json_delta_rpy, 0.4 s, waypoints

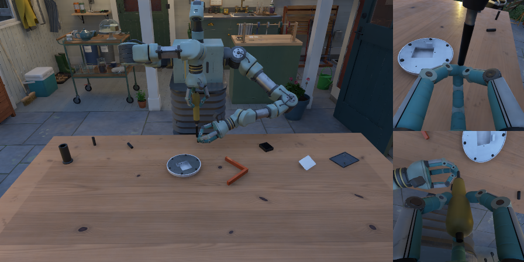R 416 -9 1026, -1 0 -100, -26 -97 0, 24, tips 0 -20 145, 18 11 145, -17 9 145. L 420 5 838, 30 -90 -32, -71 -43 55, 0, tips 0 5 143, 5 0 143, -5 -4 143. Base. Camera 1534 0 1545, -86 -1 -51, 0 100 -1

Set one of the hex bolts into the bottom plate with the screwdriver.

{"right": {"position": {"x": 1.2, "y": 0.4, "z": 0.1}, "rotation": {"roll": 0.0, "pitch": -0.2, "yaw": 0.0}, "grip": 0.07, "thumb": {"thumb_x": 2.0, "thumb_y": 29.1, "thumb_z": -18.0}, "index": {"index_x": -34.8, "index_y": -23.0, "index_z": -29.0}, "middle": {"middle_x": 30.8, "middle_y": -18.2, "middle_z": -23.0}}, "left": {"position": {"x": -0.2, "y": -0.5, "z": -0.4}, "rotation": {"roll": 0.0, "pitch": 0.2, "yaw": 0.0}, "grip": 0.23, "thumb": {"thumb_x": 0.0, "thumb_y": -22.0, "thumb_z": -16.3}, "index": {"index_x": -29.7, "index_y": 14.2, "index_z": -27.8}, "middle": {"middle_x": 29.3, "middle_y": 17.4, "middle_z": -28.8}}, "base": {"forward": 0.0, "left": 0.3, "turn_left": 0.0}}
